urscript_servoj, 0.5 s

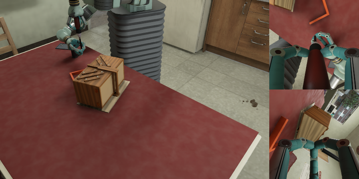R joints 54 3 -70 47 -69 83 56, 467 165 128, -39 90 -20, -8 18 98, 0, tips 0 -7 132, 7 4 132, -7 3 132. L joints 100 37 -92 109 -118 113 44, 464 164 290, 0 2 -100, 99 15 0, 25, tips 0 22 132, 18 -9 131, -17 -8 131. Torso joints 400. Base. Camera 634 1547 835, -29 -74 -61, -93 37 -1
servoj([0.9412, 0.0554, -1.2271, 0.8235, -1.2008, 1.4479, 0.9789]) # right
rq_move(255) # right
set_thumb([0.000, -0.007, 0.132]) # right
set_index([0.007, 0.004, 0.132]) # right
set_middle([-0.007, 0.003, 0.132]) # right
servoj([1.7501, 0.6498, -1.6058, 1.9103, -2.0656, 1.9641, 0.7714]) # left
rq_move(210) # left
set_thumb([0.000, 0.022, 0.132]) # left
set_index([0.018, -0.009, 0.131]) # left
set_middle([-0.017, -0.008, 0.131]) # left
set_torso([0.400])
set_base([0.000, 0.000, 0.0000])

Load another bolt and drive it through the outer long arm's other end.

servoj([0.9411, 0.0557, -1.2271, 0.8243, -1.2007, 1.4476, 0.9792]) # right
set_thumb([0.000, -0.004, 0.130]) # right
set_index([0.003, 0.002, 0.130]) # right
set_middle([-0.003, 0.002, 0.129]) # right
servoj([1.7464, 0.6476, -1.6067, 1.9090, -2.0685, 1.9610, 0.7738]) # left
rq_move(236) # left
set_thumb([0.000, 0.008, 0.121]) # left
set_index([-0.001, 0.004, 0.115]) # left
set_middle([-0.001, 0.000, 0.120]) # left
set_base([0.000, 0.000, 0.0004])
